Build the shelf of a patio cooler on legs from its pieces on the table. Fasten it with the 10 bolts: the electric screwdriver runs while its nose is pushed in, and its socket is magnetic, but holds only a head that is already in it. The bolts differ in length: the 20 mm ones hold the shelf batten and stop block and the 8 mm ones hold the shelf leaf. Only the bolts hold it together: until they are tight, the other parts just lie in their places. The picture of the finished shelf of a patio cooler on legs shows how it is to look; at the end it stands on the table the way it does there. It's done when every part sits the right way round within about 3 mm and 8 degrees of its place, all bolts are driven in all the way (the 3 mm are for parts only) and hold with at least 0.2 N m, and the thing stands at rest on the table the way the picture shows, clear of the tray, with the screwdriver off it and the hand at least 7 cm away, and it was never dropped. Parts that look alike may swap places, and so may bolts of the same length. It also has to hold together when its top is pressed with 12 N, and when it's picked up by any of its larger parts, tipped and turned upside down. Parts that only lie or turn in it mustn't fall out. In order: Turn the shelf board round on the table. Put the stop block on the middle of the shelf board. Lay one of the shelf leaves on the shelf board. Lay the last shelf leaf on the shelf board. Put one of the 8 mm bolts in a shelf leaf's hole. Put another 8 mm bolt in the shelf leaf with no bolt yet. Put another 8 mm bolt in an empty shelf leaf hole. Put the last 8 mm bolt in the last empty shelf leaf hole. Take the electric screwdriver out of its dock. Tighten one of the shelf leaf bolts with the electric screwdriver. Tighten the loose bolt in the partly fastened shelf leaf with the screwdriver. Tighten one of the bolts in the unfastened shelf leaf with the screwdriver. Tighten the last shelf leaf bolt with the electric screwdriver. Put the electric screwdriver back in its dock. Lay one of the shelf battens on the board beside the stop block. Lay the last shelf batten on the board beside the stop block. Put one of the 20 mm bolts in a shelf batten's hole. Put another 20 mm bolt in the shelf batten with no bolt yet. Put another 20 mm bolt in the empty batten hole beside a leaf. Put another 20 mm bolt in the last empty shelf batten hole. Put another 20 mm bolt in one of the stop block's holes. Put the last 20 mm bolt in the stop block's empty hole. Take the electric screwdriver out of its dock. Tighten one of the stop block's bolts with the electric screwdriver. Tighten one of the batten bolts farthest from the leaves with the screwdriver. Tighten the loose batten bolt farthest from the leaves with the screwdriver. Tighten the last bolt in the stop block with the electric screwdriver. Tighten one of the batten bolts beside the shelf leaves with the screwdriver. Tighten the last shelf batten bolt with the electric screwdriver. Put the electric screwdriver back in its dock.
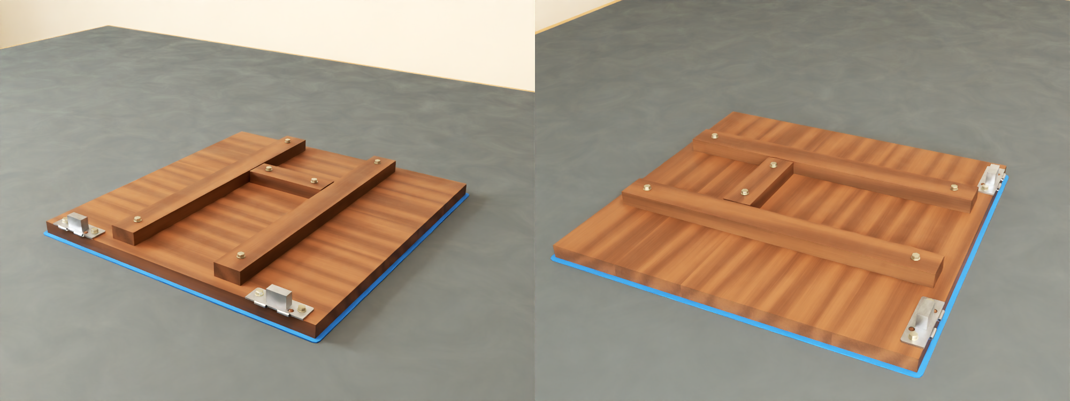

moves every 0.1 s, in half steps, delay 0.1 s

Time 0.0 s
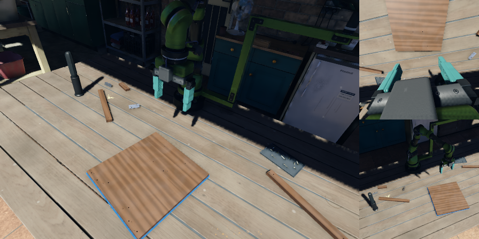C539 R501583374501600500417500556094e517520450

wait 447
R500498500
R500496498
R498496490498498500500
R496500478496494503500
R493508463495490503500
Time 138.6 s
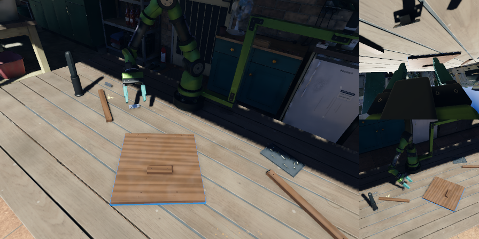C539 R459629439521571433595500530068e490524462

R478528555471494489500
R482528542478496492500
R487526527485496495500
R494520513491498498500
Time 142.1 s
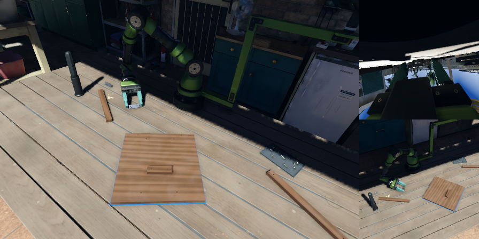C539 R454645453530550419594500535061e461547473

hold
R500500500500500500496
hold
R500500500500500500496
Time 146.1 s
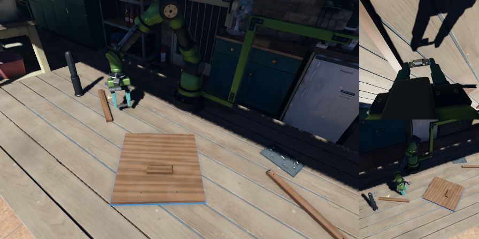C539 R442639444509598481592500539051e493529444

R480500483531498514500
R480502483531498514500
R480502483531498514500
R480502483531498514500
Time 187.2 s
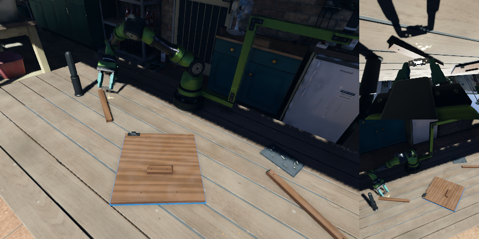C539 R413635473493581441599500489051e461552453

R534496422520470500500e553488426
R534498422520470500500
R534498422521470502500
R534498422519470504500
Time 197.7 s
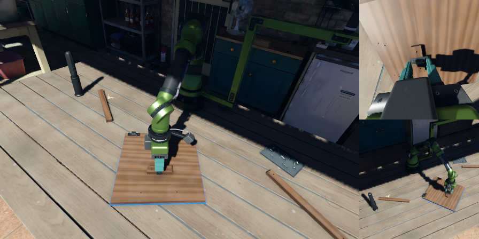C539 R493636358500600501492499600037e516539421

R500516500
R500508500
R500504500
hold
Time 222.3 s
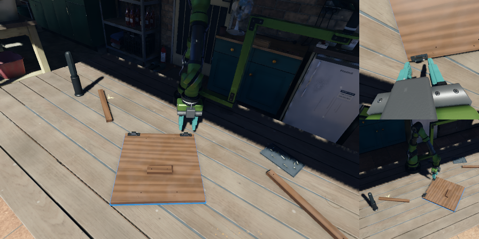C539 R518635407500600500400500493044e520518457

R542474494510494500504
R558476493515492501504
R572480494517490503504
R582486494517490503500
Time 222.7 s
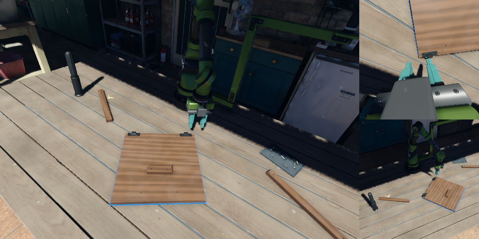C539 R529629405499600509401500487035e522518457

R588492491517492503493
R587496489517492503500
R587498489517490503496
R587500489517490503500
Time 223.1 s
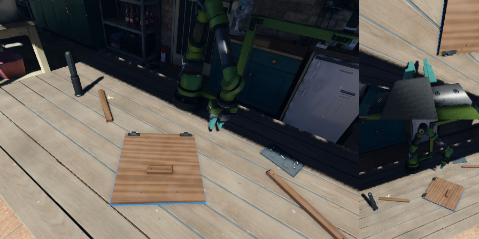C539 R548627403495597522402499480020e526521447

R588502491517490503500
R586502491515490503500
R586504489515490503500
R587506489515492503500
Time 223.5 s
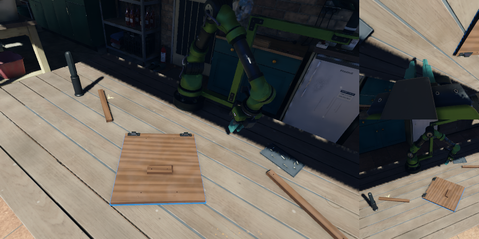C539 R565627401491594532404499473020e533528435

R588508491515492505500
R586508491515490505500e549562448
R584512492515490505500e542574443
R582514490515490505500e540586443
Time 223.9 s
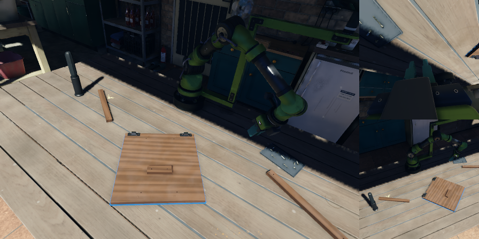C539 R586629399483588544406499465020e544540423

R578520491515490505500e547596450
R573528490515492505500e558604464
R562534492513492506500e561600480
R547534493509494504500
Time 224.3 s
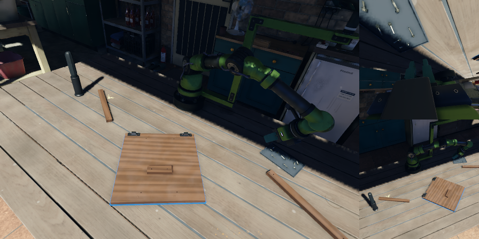C539 R603634397476582553409500459020e555561412

R530528496507496503500e536566499
R514518499
R504510499
R502504500500500500500
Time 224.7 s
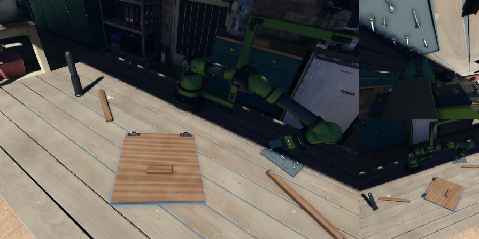C539 R608639396473579555410500456020e564576412

hold
hold
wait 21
R500500498500500500492
R500506498e495510495
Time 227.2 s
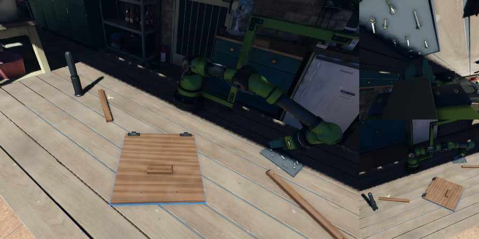C539 R608640396473579555410500456020e564576412

R498512498
R495516497
R495520497e495516493
R497518496
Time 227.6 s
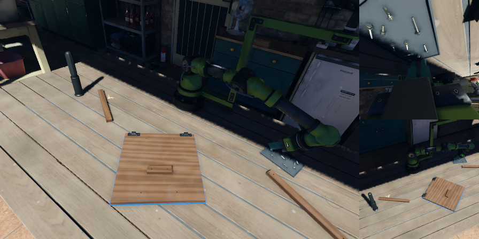C539 R607642396473579555410500456012e564578411

R500512498
R500508500e495512495
R500506500
hold
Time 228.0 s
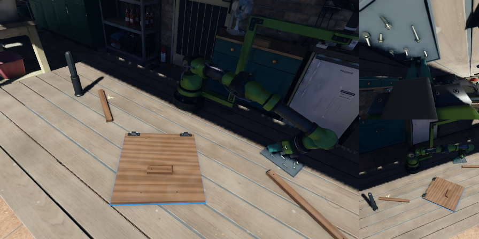C539 R607645395473579556410500456012e563581409

R500502500
R500502500500498500488
hold
R500502500500500500500
hold
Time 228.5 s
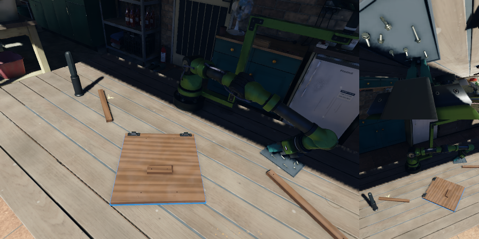C539 R607645395472578556410500456012e563582409

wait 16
R500500500
R498494500
R494486499500496500500
R481474498500490500500
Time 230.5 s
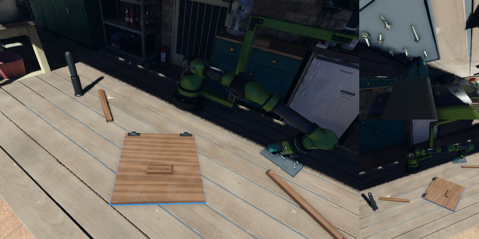C539 R607645395473578556410500456006e562582409

R463468497500482500500
R444468493500476500500
R429472490500470500500
R416478490500468500500e445450492
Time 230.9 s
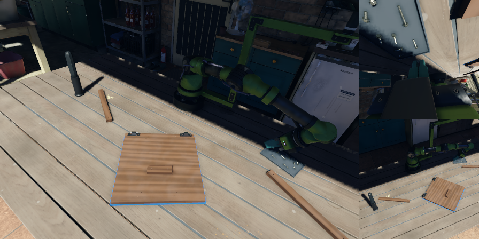C539 R601639395468579552415500447006e557573408

R410484489500466502500
R406488488500464502500
R402492489500464502500
R402496489502466500500e436458505
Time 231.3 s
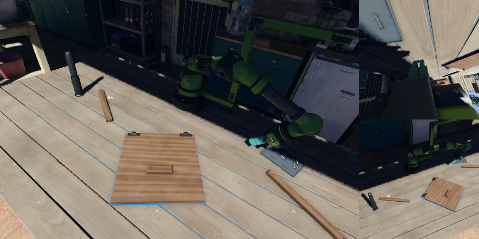C539 R580635392454579541433500426006e545562408

R402498491502466500500
R400498491500464502500
R402496491500464502500
R405500492500466500500e439464520
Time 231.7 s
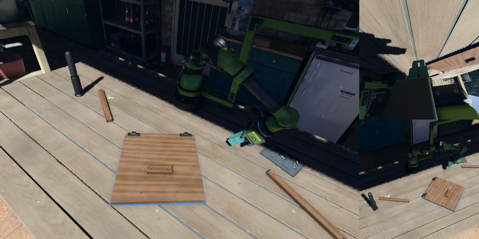C539 R558634390445579528455500411006e531552410

R405502492500466500500
R405504492500466500500
R407506492500466500500
R409514493500466502500e446478527
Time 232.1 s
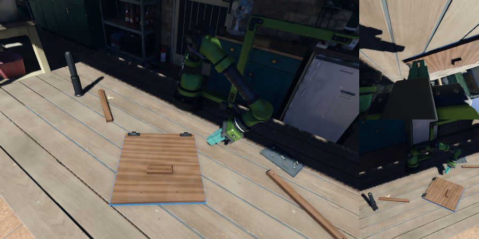C539 R537635389440579513480500402006e518544415

R418520496500468502500
R434524495500472500500
R455524497500480500500
R477520498500490500500
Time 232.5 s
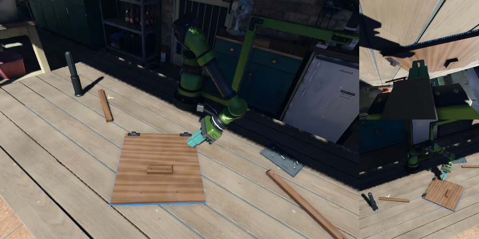C539 R521638388438579499501500400006e508540421

R494514501
R500508500
R502504500
R502502500
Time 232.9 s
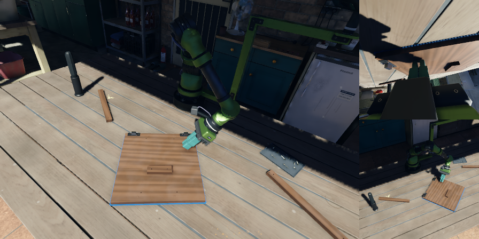C539 R516642388439579495508500400006e506541420

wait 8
R500500500500500500515
R500500500500500500508
hold
hold
hold
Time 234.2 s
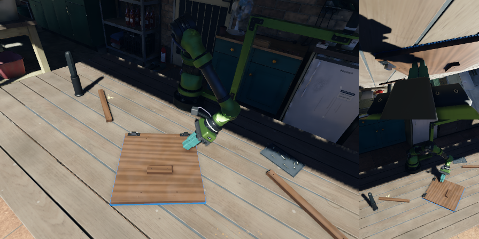C539 R516642387439579495508500400006e506541420

hold
hold
hold
hold
hold
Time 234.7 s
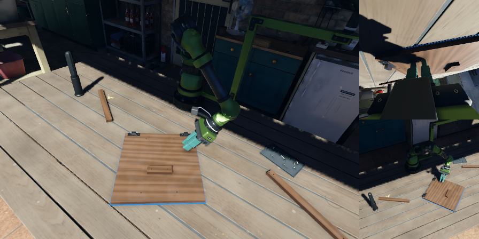C539 R516642387439579495508500400014e506541420

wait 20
R500498500
R500494500498500502500
R500488500499500506506
R502482500500500510500
R502478500497502517500
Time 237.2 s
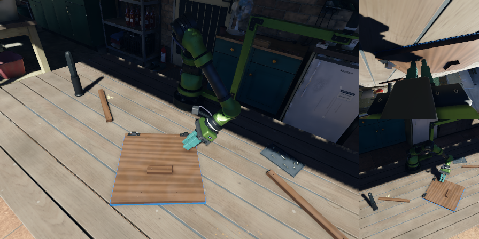C539 R516641388437577495508500400014e507541420

R500476502497502525500
R501478504498500529500
R503484504498500531500
R503492504498502529500
